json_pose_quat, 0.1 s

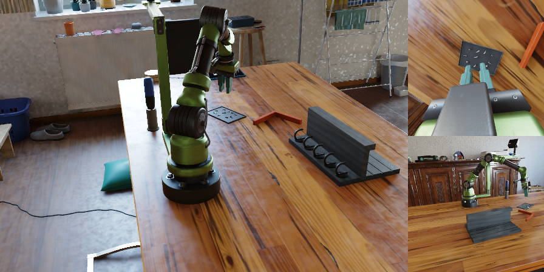R 238 489 877, 5 23 -97, 77 -63 -11, 20. Camera -171 -1057 1447, 18 88 -44, 97 -22 -4
{"arm": {"position": [0.238, 0.489, 0.877], "rotation": [0.094, -0.899, -0.422, -0.073], "gripper": 0.020}}

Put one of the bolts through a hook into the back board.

{"arm": {"position": [0.237, 0.485, 0.866], "rotation": [0.140, -0.944, -0.298, -0.007], "gripper": 0.013}}
